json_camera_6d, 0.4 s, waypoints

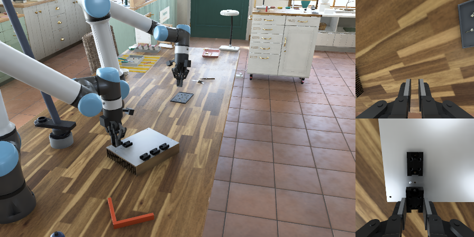R -253 85 1321, 0 89 46, 72 32 -62, 24. L 11 -195 1742, -7 99 12, 61 -6 79, 11. Camera 781, 0 -89 -46
{"right": {"position": [-0.253, 0.085, 1.321], "rotation": [0.695, -0.333, 0.638, 0.719, 0.322, -0.615], "gripper": 0.024}, "left": {"position": [0.011, -0.195, 1.742], "rotation": [-0.790, -0.127, 0.600, 0.610, -0.055, 0.791], "gripper": 0.011}}

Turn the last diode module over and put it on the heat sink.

{"right": {"position": [-0.253, 0.084, 1.321], "rotation": [0.694, -0.332, 0.639, 0.720, 0.322, -0.615], "gripper": 0.014}, "left": {"position": [0.048, -0.235, 1.881], "rotation": [-0.964, -0.111, 0.241, 0.265, -0.412, 0.872], "gripper": 0.011}}
